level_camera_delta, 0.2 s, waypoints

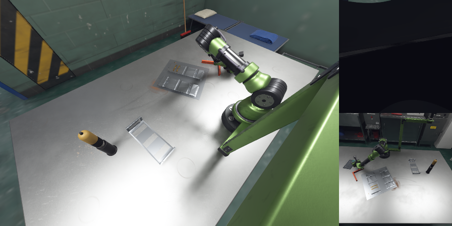R 519 509 659, 94 33 -1, 1 0 100, 5. Camera 531, 0 85 52, 100 0 0

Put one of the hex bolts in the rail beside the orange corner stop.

R493489501500500500495
